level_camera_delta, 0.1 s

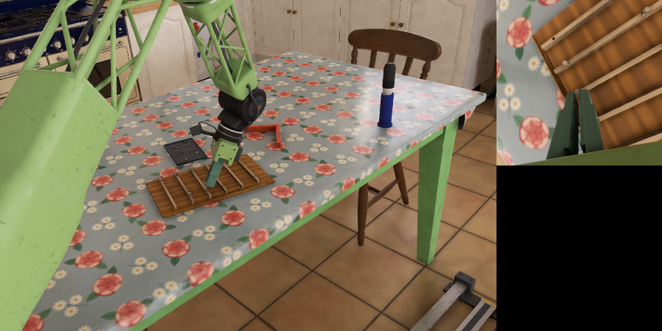R -148 603 951, -43 88 -20, -16 15 98, 5. Base. Camera 633, -4 50 87, 100 7 0

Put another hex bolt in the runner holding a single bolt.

R500504500500500500495
